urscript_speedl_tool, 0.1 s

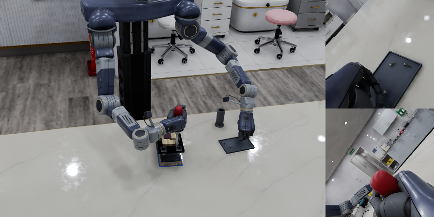R 100 901 1308, 29 -8 95, 95 -9 -30, 0, tips 35 63 103, 20 36 71, 5 36 68, -9 32 63, -22 31 60. L 398 1136 1392, 0 100 0, 12 0 99, 0, tips 18 -40 106, 19 -53 107, 7 -45 63, -10 -43 56, -22 -42 51. Base. Camera 1149, 1 57 82, 100 -2 0

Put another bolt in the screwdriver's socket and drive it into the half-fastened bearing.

speedl(in_tool([0.019, 0.003, 0.001, 0.00, 0.00, 0.00]), a=5) # right
rq_move(255) # right
set_thumb([0.000, 0.000, 0.000]) # right
set_index([0.000, 0.000, 0.000]) # right
set_middle([0.000, 0.000, 0.000]) # right
set_ring([0.000, 0.000, 0.000]) # right
set_little([0.000, 0.000, 0.000]) # right
speedl(in_tool([0.052, -0.030, -0.071, -0.03, 0.32, -0.26]), a=5) # left
rq_move(255) # left
set_thumb([0.000, 0.000, 0.000]) # left
set_index([0.000, 0.000, 0.000]) # left
set_middle([0.000, 0.000, 0.000]) # left
set_ring([0.000, 0.000, 0.000]) # left
set_little([0.000, 0.000, 0.000]) # left
set_base([0.000, 0.000, 0.00])
